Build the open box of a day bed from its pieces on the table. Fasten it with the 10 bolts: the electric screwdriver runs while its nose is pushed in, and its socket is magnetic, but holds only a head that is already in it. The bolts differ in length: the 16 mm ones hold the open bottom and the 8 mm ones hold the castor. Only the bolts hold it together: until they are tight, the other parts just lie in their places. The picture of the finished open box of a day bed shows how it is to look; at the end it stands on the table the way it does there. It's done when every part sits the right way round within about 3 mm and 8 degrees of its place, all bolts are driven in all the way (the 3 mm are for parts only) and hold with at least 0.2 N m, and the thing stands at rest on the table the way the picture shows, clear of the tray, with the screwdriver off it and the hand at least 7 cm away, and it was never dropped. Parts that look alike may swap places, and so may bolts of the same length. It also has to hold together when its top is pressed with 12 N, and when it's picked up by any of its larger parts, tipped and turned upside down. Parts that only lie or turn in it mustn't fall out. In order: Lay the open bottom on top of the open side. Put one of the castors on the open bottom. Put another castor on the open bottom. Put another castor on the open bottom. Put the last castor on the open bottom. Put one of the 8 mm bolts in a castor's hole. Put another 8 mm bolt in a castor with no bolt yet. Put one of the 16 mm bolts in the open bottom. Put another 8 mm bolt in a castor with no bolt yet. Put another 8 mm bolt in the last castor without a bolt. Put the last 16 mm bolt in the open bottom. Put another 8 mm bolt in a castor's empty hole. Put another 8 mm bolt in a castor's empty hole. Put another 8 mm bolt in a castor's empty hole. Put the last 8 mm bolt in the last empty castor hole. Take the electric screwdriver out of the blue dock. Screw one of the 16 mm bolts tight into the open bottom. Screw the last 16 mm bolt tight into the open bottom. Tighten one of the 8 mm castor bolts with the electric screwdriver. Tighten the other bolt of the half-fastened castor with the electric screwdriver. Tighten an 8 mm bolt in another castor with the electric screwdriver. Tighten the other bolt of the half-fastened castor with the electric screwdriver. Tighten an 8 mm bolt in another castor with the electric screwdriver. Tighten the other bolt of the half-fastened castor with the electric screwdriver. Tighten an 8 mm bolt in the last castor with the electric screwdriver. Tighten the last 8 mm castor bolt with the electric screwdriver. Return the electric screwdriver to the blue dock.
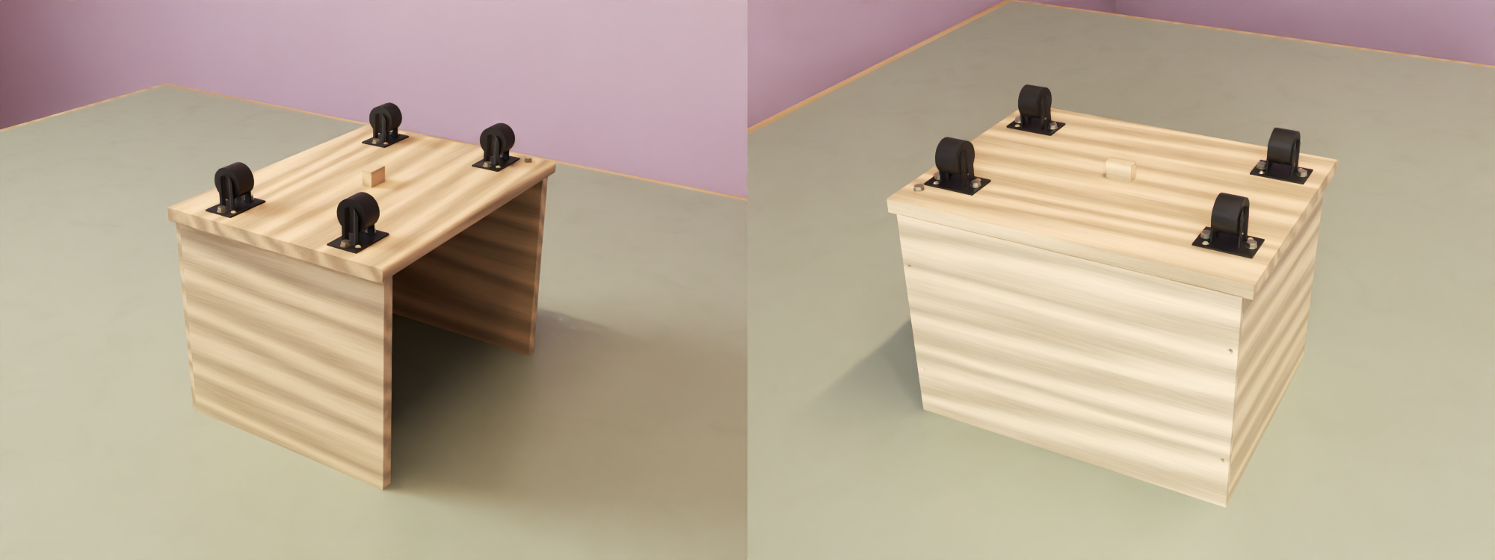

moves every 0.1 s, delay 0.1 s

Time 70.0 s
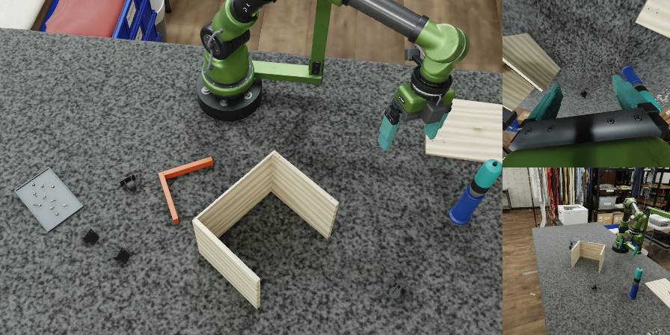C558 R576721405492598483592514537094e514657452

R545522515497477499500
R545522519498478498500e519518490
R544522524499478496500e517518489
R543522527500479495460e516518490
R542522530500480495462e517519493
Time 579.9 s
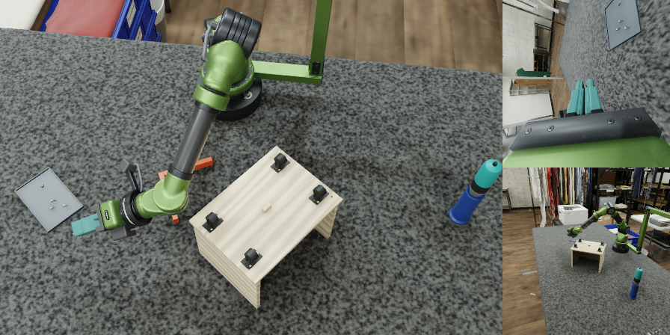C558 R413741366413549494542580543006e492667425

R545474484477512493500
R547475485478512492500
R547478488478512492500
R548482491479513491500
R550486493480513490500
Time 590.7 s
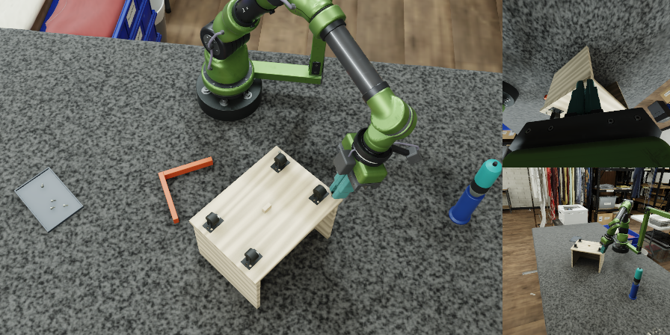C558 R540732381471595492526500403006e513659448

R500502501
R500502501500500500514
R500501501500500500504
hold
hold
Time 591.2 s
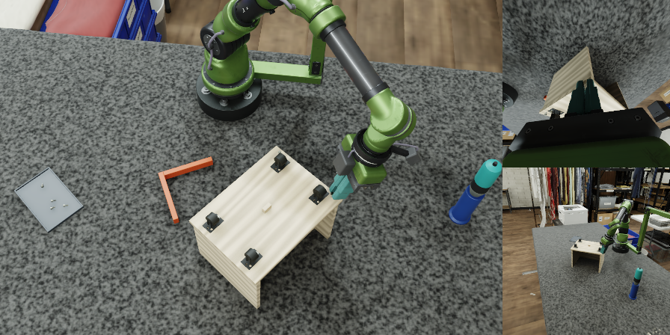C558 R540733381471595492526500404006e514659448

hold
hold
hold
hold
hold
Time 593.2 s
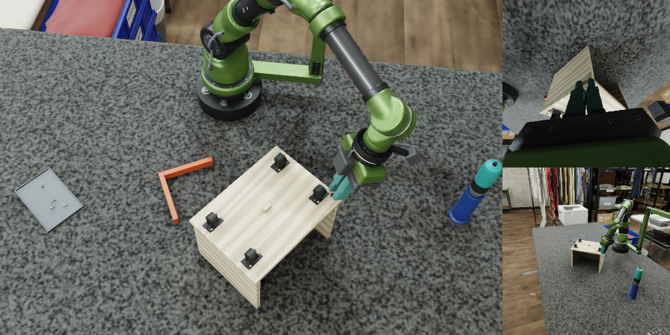C558 R540733382471595492526500403010e513658448

hold
hold
hold
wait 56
R500498500
R500495500
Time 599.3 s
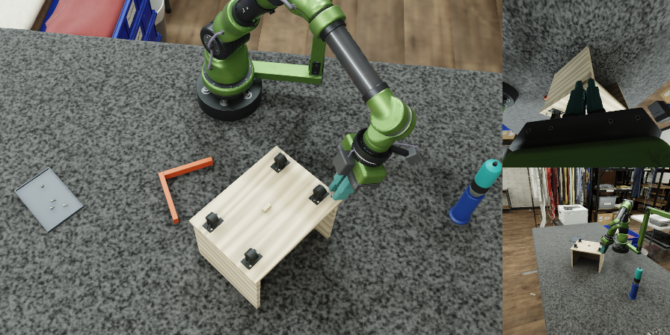C558 R540732382471595492526500403010e513658448

R499489499
R497483498500499500500
R491479494502498501500
R484478489503496503500
R473482483505493504500
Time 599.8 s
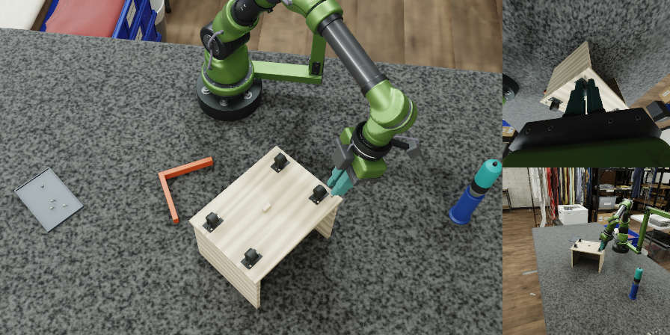C558 R537724380470595493528502404010e512658448

R464487478508491505500
R458494475509490506500
R454499475510489506500
R450501476511489505500
R447502478512489504516
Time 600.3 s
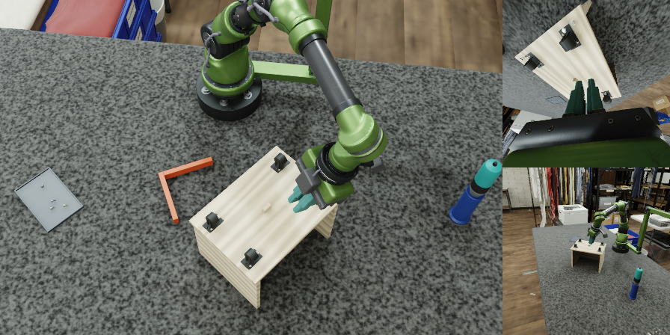C558 R516720368461592502544520412010e509661440

R447504482512489504500
R446505485513489503500
R445506487513490502500
R444507490513490501500
R445509494514490501500
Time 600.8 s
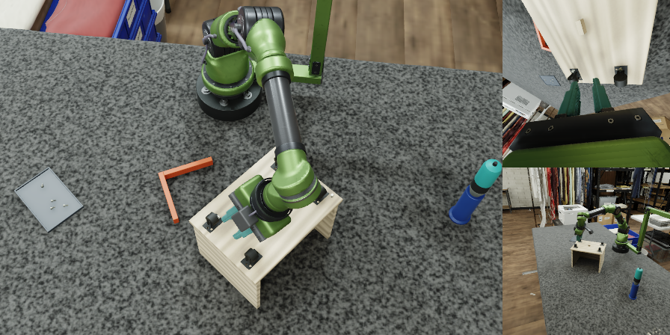C558 R487722359455588515558541430026e502668428

R445511497514491500500
R446514500514491499500
R446515503514491498500
R448516506514491497500
R449517509514492497500
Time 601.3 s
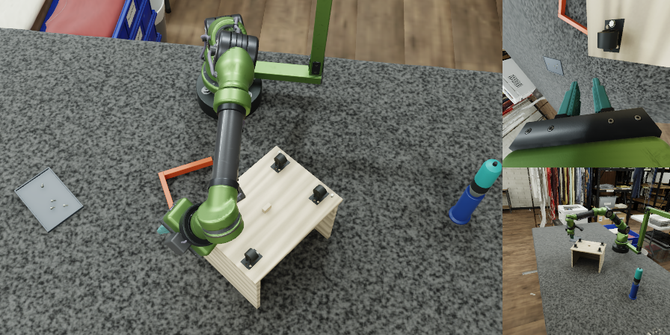C558 R457729359453583530569555453026e491674419

R449518511514492496500
R449517513514492495500
R449517516513492494500
R450517519513493493500
R452518522514493492500
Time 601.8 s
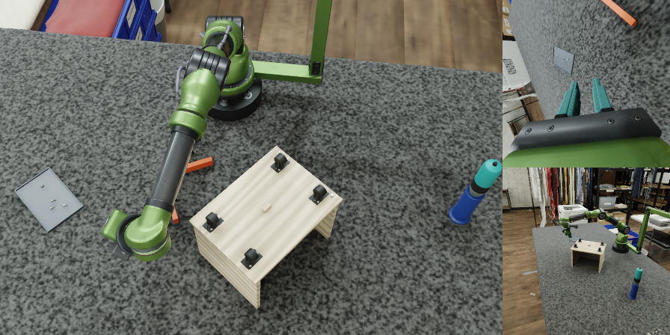C558 R429739366455578544579557479026e478681414

R454518524514493492500
R455517526513493491500
R455515529513494490500
R456515531513494489500e469512503
R458517532512494488500
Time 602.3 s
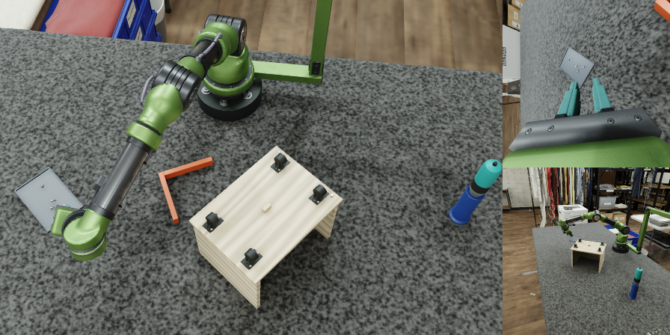C558 R404748380462572558590545503026e464688412

R460517533512495488500
R461517535512495488500
R464517537511495486500
R467519538510495486500
R470519536509496487500
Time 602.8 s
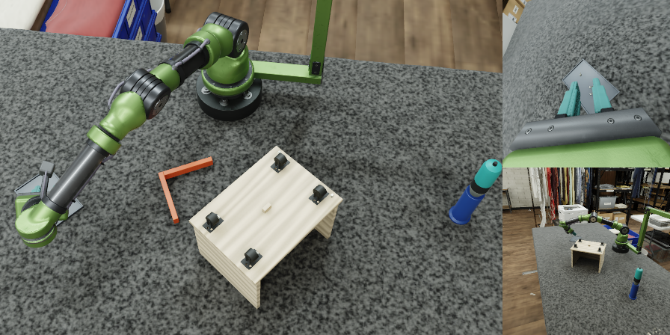C558 R383757399473566570596519519026e448696415

R474518531507496488500
R481516524505497491500
R488514516504498495500
R494511508502499498500
R498507503
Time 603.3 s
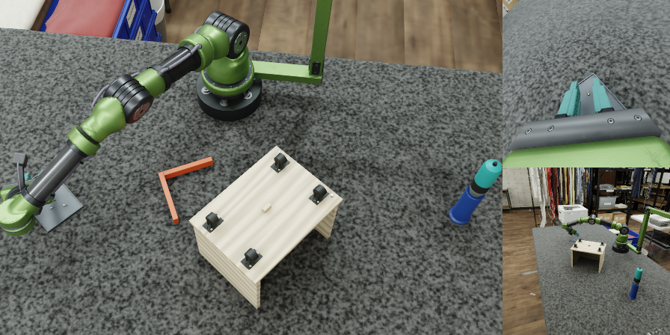C558 R373766412480562576597500525026e438704418

R500503500
hold
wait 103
R500500500500500500484
R500501500
R500502500
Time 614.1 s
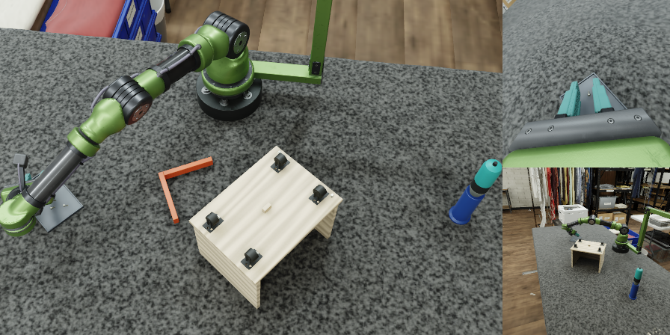C558 R373767412480562576597500525026e437705418

R500504500
R500505501500501500500
R500505501
R500505501
R500506500
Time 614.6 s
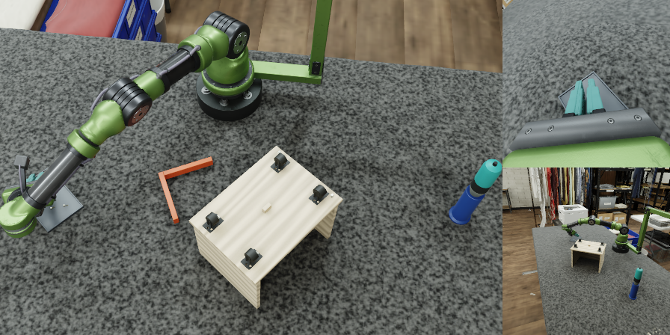C558 R373769413481562576597500524010e437706418

R500506500
R500506500
R500505500
R500504500
hold
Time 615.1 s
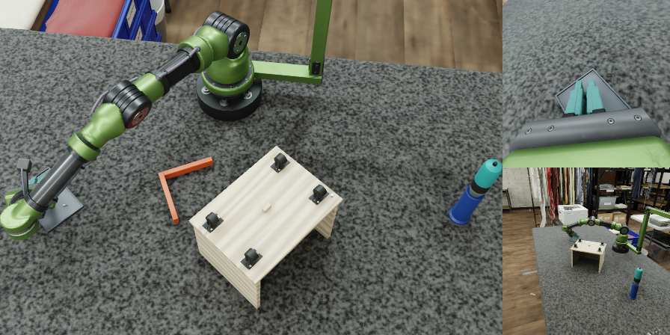C558 R373772413481562576597500524010e437708418

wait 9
R500501500500500500490
hold
hold
hold
hold
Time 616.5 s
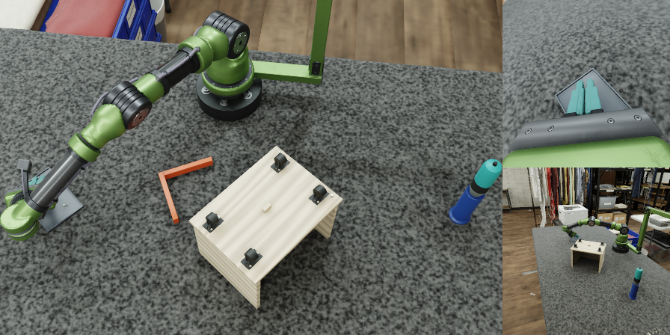C558 R373772413481562576597500524006e437709418

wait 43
R500498500
R501494498500499499500
R505488494500497499500
R511483488500495500500
R520477478500492500500
R527475471500489499500
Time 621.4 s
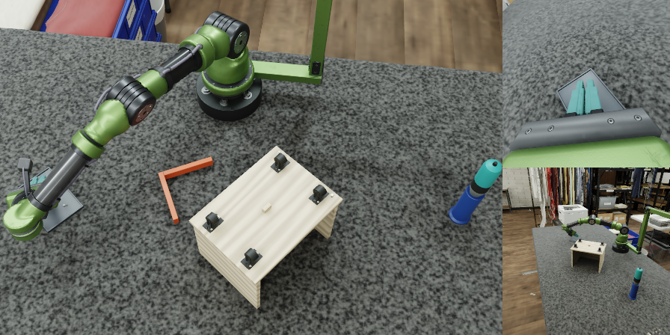C558 R376767409477562575595500530006e439704417

R533474467500486498500
R536475466500484498500
R539477467500484498500
R541478469500484499500
R543476471500483499500
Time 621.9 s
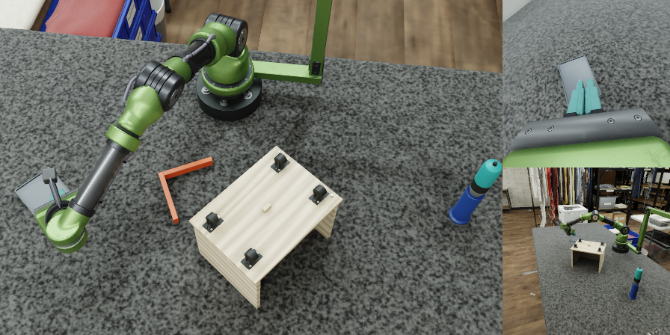C558 R395754391459563566584497555006e456690414

R544475472500483498500e530474507
R545477475500483498500
R546478478500482499500
R547477480500482499500
R548477482500482499500
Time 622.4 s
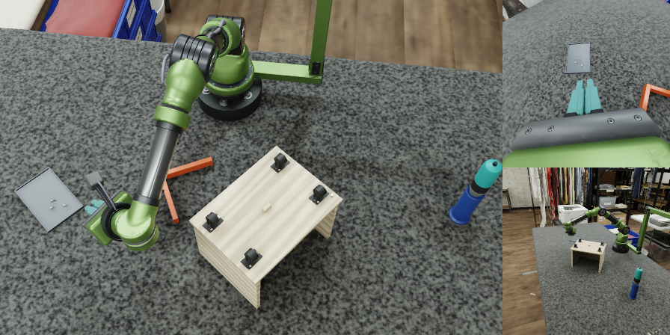C558 R419741378441565548561496579006e473676418

R549478483500481499500
R550478485500481500500
R550478488500481500500
R551478491500481499500
R552479494500480499500
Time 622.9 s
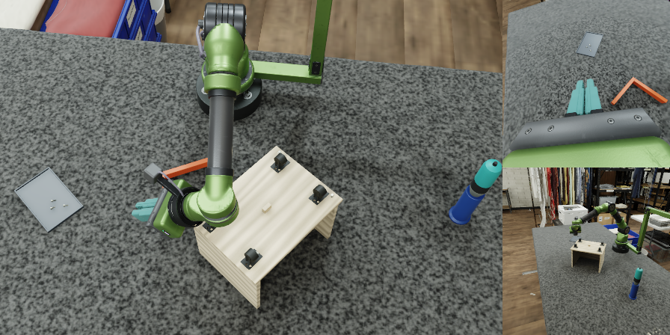C558 R446729370428565525529496596006e487665427

R554481497499479500500
R553484501499479500500
R552487504499478500500
R553491507499478500500
R554495509499477501500
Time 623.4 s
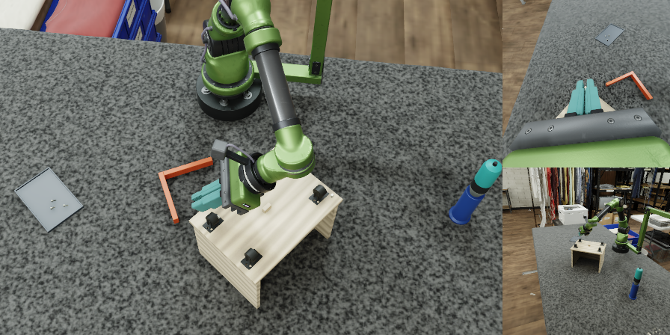C558 R475720370425566493489497599006e495656441

R554500512499477501500
R553504515499477500500
R551507519498476500500
R547510521498476501500
R541513520499479501500
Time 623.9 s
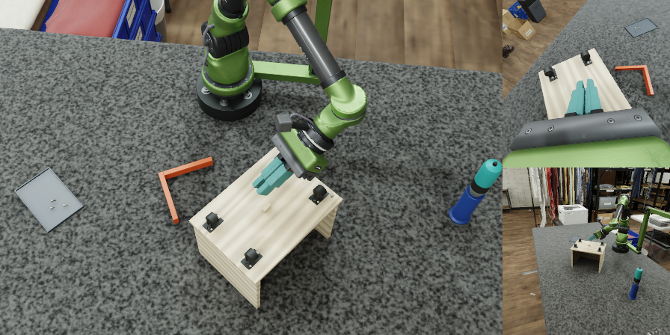C558 R504721378434564460447500585006e498650454

R533515517499484501500
R522515512499489500500
R513515507500493500500
R505513503
R501510502
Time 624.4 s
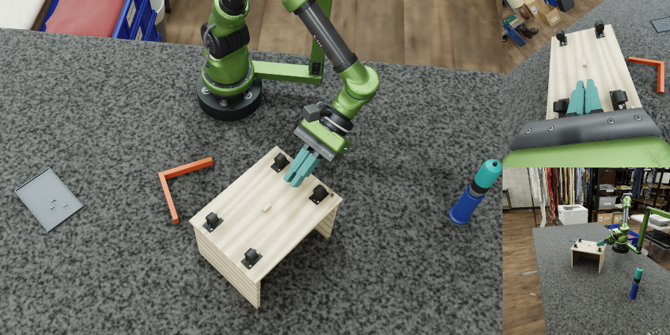C558 R517729385445562445429500571006e499649458

R500505501
R500502500
hold
hold
hold
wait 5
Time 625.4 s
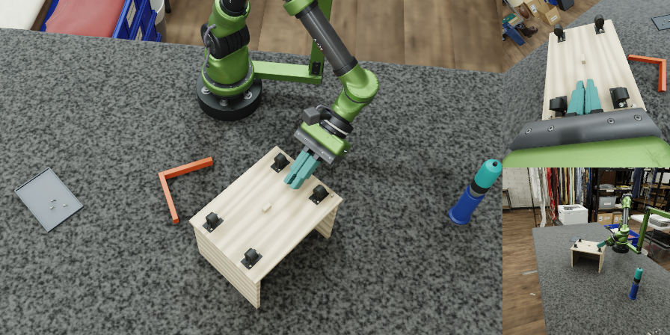C558 R517731385445562445429500571006e500650457

hold
R500500500499500500514
R500500500499500500504
hold
R500499500498500503500
R501498501494500506516
R501498502488500512500e515508490
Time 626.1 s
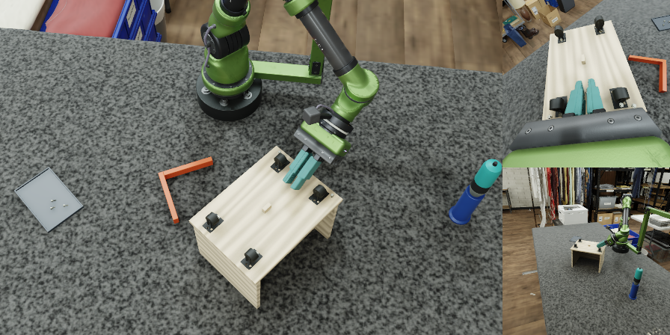C558 R517731385444560443429500571010e501650457

R501497502483500517500
R502498502484500516500
R501498501488500512500
R500499501494500506500
R500500500498500502500
